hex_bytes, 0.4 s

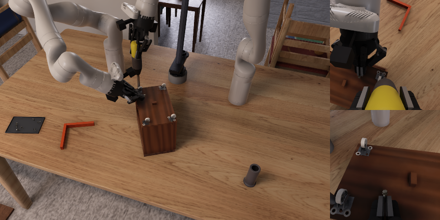R -101 759 822, 70 66 27, 37 0 -93, 2. L -105 595 893, -27 95 -15, -51 -1 86, 37. Camera 967, 0 71 70, 100 -1 0

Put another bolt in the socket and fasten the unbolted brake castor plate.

8088067EC8018107F1FFF80E6F75F48199376D2B3B
